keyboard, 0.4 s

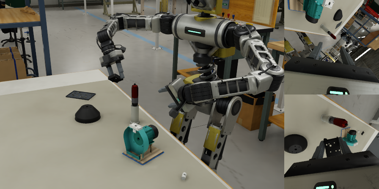R -113 500 1428, 31 86 -40, 76 -48 -44, 46. L 95 460 1092, -44 43 79, -55 -82 14, 58. Base. Camera 724, 0 38 93, 100 -1 0

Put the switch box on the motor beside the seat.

R> d25 r33 s74 k19 q11 j15 x6 L> a3 f6 w26 i3 l3
